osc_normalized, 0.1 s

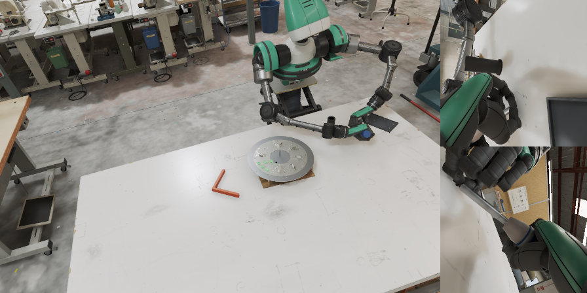R 659 106 42, 60 54 -59, -18 81 55, 0, tips 35 64 103, 20 37 69, 6 36 69, -9 31 64, -21 30 62. L 526 120 0, 47 -25 -85, 46 89 -1, 0, tips 18 -39 106, 20 -50 106, 7 -44 67, -10 -42 59, -22 -40 54. Base. Camera 1561 -770 1064, -75 12 -66, 26 96 -13

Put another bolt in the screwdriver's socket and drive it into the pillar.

[0.011, -0.007, 0.011, 0.000, 0.000, 0.000, 1.00, 0.000, 0.000, 0.000, 0.000, 0.000, 0.000, 0.000, 0.000, 0.000, 0.000, 0.000, 0.000, 0.000, 0.000, 0.000, 0.000, 0.000, 0.000, 0.000, 0.000, 0.000, 1.00, 0.000, 0.000, 0.000, 0.000, 0.000, 0.000, 0.000, 0.000, 0.000, 0.000, 0.000, 0.000, 0.000, 0.000, 0.000, 0.000, 0.000, 0.000]
